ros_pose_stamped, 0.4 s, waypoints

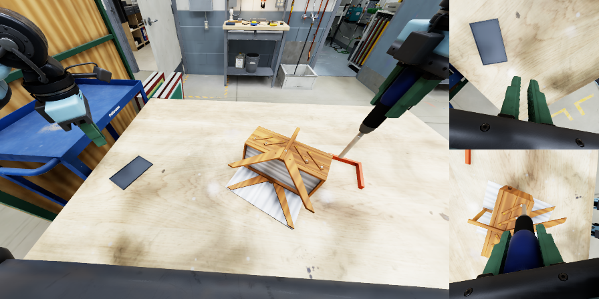R 472 -299 387, 0 0 -100, -100 -4 0, 34. L 452 337 282, 0 0 -100, -77 -64 0, 12. Base. Head 3 48. Camera 194 4 546, 67 4 -74, 5 -100 0
right_pose: {position: {x: 0.4719, y: -0.2994, z: 0.3873}, orientation: {x: -0.722, y: 0.691, z: 0.001, w: 0.001}}
right_gripper: {position: 0.0340}
left_pose: {position: {x: 0.4519, y: 0.3370, z: 0.2823}, orientation: {x: 0.905, y: -0.425, z: 0.000, w: 0.002}}
left_gripper: {position: 0.0118}
base: {forward: 0.0000, left: 0.0000, turn_left: 0.000}
head: {pan: 0.055, tilt: 0.835}

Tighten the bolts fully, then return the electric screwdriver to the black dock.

right_pose: {position: {x: 0.4491, y: -0.3366, z: 0.3792}, orientation: {x: -0.705, y: 0.709, z: -0.001, w: -0.003}}
right_gripper: {position: 0.0243}
left_pose: {position: {x: 0.4516, y: 0.3372, z: 0.2824}, orientation: {x: 0.905, y: -0.425, z: 0.000, w: 0.002}}
base: {forward: 0.0000, left: -0.0001, turn_left: 0.000}
